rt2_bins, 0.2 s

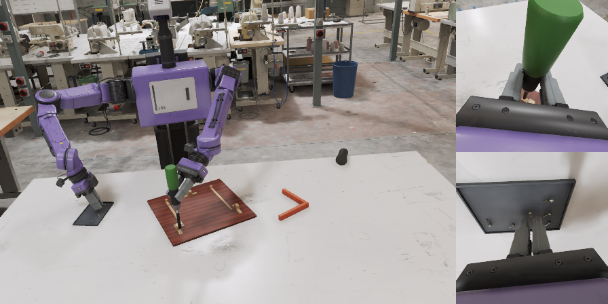R 507 -350 788, 5 31 -95, -98 18 0, 9. L 742 -62 918, 56 -66 -50, -77 -64 0, 31. Base. Camera 1825 -63 1562, -89 15 -43, 20 98 -7

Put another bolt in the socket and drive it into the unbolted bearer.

0 128 128 128 128 128 128 229 128 128 128 128 128 128 255 128 128 128
